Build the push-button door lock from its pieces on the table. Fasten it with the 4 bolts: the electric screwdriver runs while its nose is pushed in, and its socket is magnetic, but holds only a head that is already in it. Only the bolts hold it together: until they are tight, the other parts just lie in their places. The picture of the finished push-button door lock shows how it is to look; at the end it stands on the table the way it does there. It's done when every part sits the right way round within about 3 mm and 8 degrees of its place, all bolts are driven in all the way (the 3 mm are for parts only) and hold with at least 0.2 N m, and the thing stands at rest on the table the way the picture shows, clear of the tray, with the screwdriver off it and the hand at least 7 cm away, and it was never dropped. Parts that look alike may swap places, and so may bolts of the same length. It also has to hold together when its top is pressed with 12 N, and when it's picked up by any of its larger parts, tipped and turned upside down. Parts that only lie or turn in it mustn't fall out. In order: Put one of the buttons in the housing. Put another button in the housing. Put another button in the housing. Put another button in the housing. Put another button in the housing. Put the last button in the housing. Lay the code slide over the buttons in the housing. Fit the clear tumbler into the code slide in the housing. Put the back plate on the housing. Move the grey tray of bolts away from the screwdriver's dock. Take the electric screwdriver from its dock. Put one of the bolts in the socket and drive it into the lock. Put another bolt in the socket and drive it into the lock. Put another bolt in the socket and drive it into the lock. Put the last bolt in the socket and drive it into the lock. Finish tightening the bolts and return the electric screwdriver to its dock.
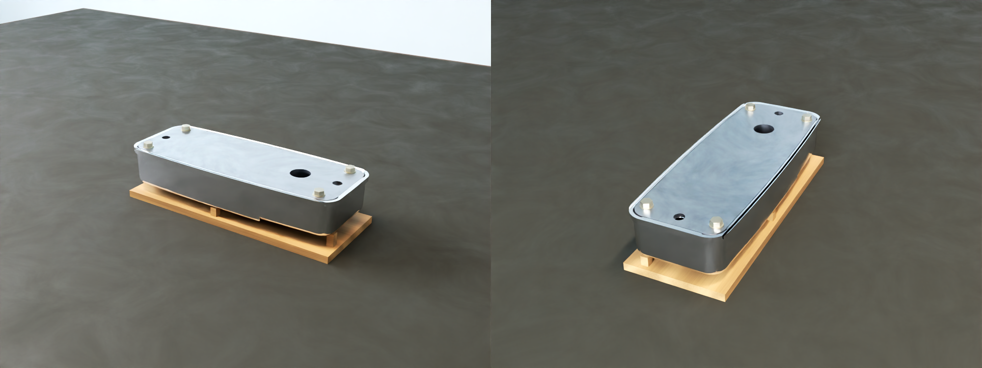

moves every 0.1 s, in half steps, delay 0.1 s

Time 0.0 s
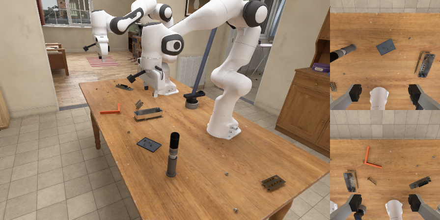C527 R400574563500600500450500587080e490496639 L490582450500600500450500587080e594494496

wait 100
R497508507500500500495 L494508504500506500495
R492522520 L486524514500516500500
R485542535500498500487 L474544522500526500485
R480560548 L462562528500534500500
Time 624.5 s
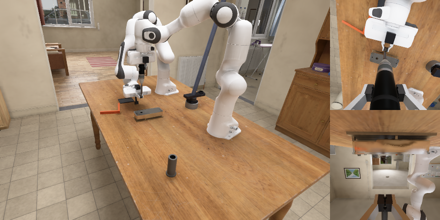C527 R469630546549515414587500549002e463510627 L469582545500600500573500569037e576496503

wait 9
L499500502
L498504506
L497506507
L498506504
L500508500
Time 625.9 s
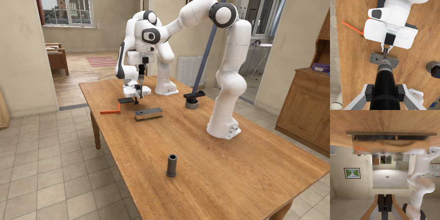C527 R469630546549515414587500549002e463510627 L468583546500600500573500569037e575497503

L501508498
L500508500
L500508500
L500512500
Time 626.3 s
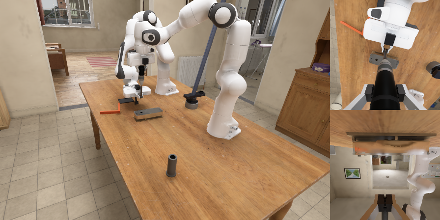C527 R469630546549516414587500549002e463510627 L468585546500600500573500569037e574497503

L500512500
hold
L501508498
hold
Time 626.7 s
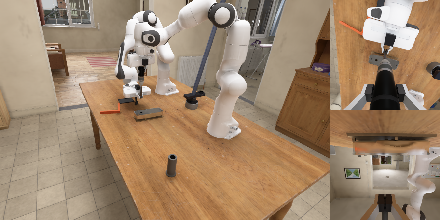C527 R469630546549516414587500549002e462510627 L468586546500600501572499569037e574497503

hold
L502502501
L502498501
L500496500
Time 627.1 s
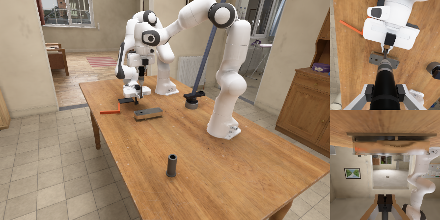C527 R469630546549516414587500549002e463510627 L468586546500600500572500569037e574497503

hold
R500498500498500499500
R500500500 L499500502
R500500500500500500500 L500498500500500500500
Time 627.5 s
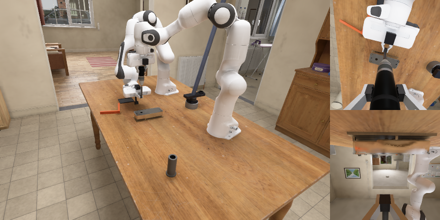C527 R468630546549515414587500549000e463510627 L468585546501600499573500569037e574497503

hold
hold
hold
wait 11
R500500500500500500514 L500496500
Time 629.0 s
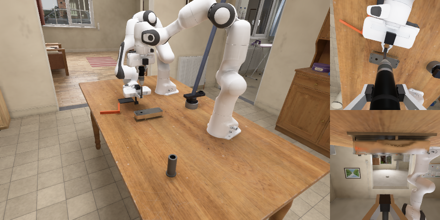C527 R468630546549515414587500549000e463510627 L468585546501600499573500569037e574497503

R500500500500500500509
hold
hold
hold
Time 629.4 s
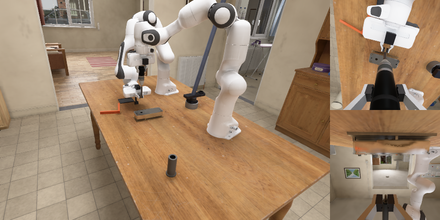C527 R468630546549515414587500549008e463510627 L468585546501600499573500569037e574497503

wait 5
L500496500
L500494500
L500490500
L500486500
L500484500
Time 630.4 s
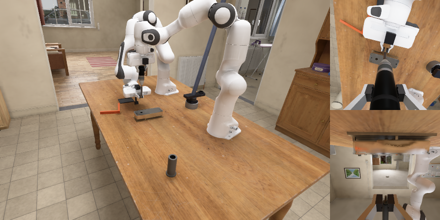C527 R468630546549515414587500549008e463510627 L468584546501600499573499569037e574497503

L500484500
L500488500
hold
hold
